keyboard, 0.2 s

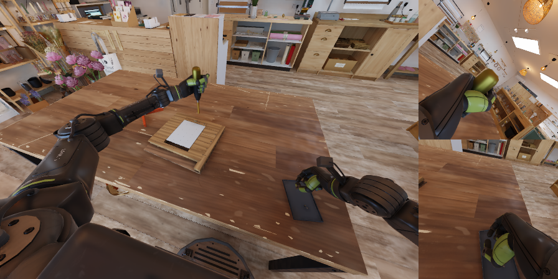R 313 482 232, -42 90 11, 55 16 82, 0, tips 17 37 107, 18 57 108, 7 44 74, -10 40 66, -22 39 59. L 7 273 588, 97 -6 -22, -21 15 -97, 0, tips 36 -63 102, 20 -35 72, 5 -34 72, -9 -29 67, -21 -28 67. Base. Head 17 47. Camera 543, 0 73 68, 100 0 0

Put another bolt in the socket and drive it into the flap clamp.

R> d19 f7 s28 k1 e5 l6
